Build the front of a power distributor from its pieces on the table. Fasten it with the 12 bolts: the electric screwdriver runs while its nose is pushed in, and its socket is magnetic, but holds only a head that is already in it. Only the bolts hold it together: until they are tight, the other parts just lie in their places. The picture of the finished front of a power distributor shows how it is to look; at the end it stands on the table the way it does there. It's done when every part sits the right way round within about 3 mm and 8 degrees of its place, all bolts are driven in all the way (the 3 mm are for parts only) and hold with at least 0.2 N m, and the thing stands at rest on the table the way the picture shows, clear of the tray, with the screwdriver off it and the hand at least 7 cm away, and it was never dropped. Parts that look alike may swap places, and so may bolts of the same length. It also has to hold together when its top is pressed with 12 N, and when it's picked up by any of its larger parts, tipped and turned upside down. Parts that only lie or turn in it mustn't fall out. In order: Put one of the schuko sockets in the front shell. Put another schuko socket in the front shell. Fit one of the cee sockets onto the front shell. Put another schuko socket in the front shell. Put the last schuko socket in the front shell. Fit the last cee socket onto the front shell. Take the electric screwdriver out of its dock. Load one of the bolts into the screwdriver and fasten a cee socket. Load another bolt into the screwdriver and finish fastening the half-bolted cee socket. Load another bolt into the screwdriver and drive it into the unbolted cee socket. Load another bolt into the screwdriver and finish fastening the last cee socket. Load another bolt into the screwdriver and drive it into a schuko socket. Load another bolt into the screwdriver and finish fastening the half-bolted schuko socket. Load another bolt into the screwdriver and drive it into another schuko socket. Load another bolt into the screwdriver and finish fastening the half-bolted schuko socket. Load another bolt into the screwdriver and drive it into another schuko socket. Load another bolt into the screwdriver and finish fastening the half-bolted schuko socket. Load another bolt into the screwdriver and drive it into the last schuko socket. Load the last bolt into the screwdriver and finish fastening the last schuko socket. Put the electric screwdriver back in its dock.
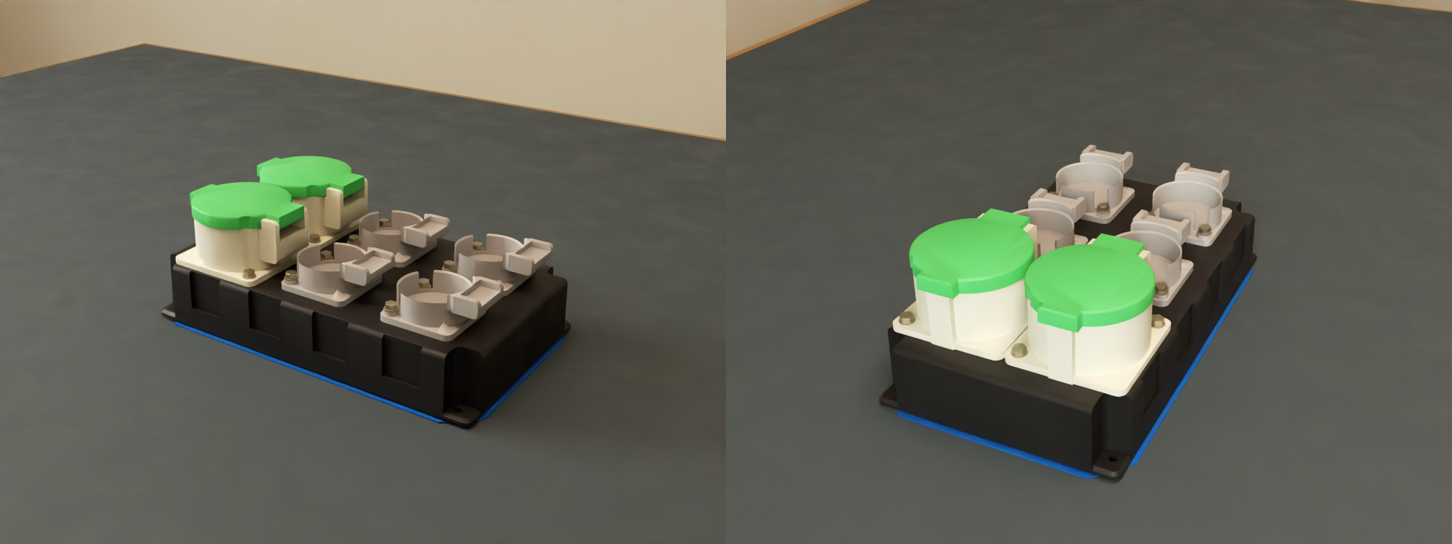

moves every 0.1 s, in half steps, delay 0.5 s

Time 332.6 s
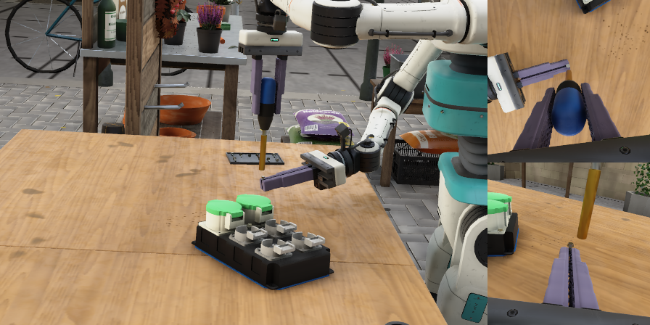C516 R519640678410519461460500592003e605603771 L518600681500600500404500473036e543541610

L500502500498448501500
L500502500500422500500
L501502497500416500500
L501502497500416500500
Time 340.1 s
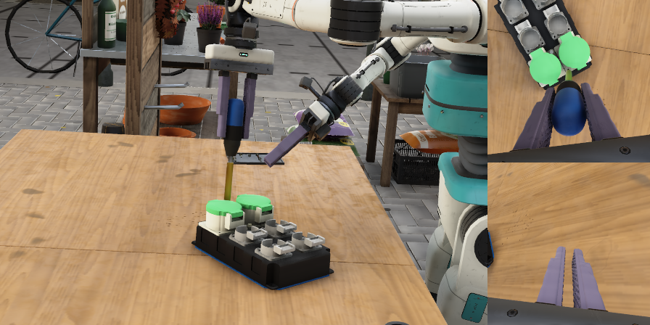C516 R522637715431562462501554584011e606578803 L500604638497598479405491470036e549537592

R503506552492518470500
R505506551492518470500
R505506551495520471500
R505508551495522471500
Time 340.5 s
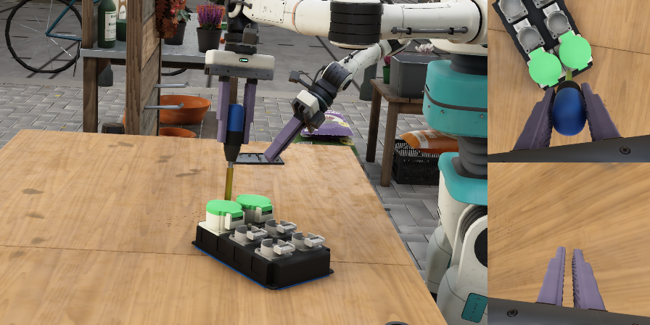C516 R523637726441572464524558578011e606569808 L500606638497598479405491470036e549538592

R503508552496522473500
R503508552496522473500
R503510552497522472500
R503512552499522471500
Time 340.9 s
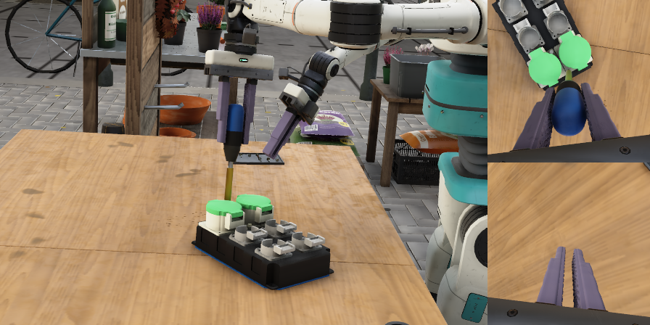C516 R524639738453582467547555569011e606563811 L500606638497598479405491470036e549539592

R502510550500522473500
R505510551501524475500
R506512553501524475500
R506512553503524474500
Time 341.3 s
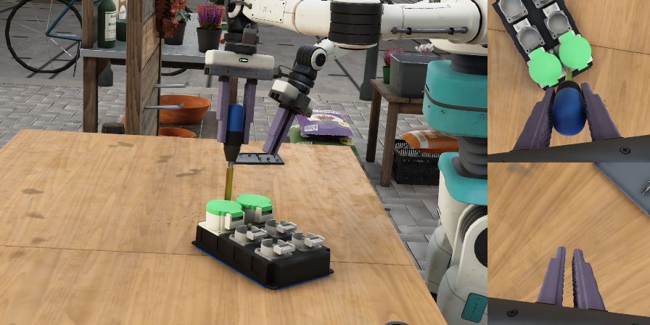C516 R525640749466589470568545557011e606560812 L500606638497598479405491470036e549539592

R503514552504524476500
R503516552504524476500
R504516549506524477500e473496486
R504514545507522479500
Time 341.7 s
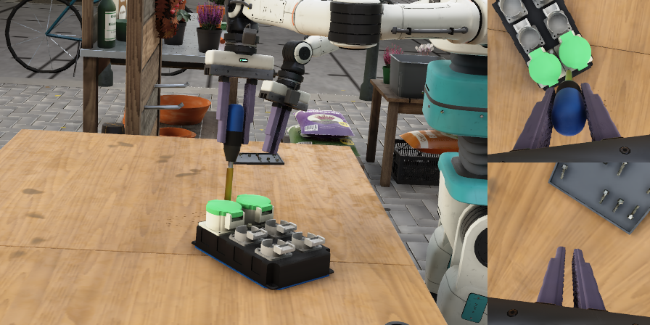C516 R525643760479595475585530544011e603559811 L500606638497598479405491470036e549539592

R503510534505516484500
R503508525504510489500
R500504513502506495500
hold
